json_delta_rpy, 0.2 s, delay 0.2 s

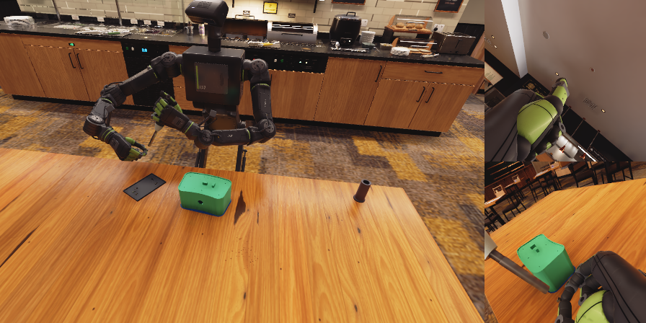R 516 -173 157, -43 74 -53, 88 48 -4, 0, tips 18 39 106, 19 52 108, 7 45 63, -10 43 56, -22 41 51. L 432 -120 354, -61 -73 32, -74 38 -55, 0, tips 54 -100 78, 21 -43 78, 5 -39 75, -11 -38 75, -30 -49 79. Base. Camera 1303 288 748, -80 -8 -59, -13 99 5

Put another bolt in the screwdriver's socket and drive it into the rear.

{"right": {"position": {"x": 0.0, "y": 2.3, "z": 3.4}, "rotation": {"roll": 0.1, "pitch": 0.4, "yaw": -0.5}}}
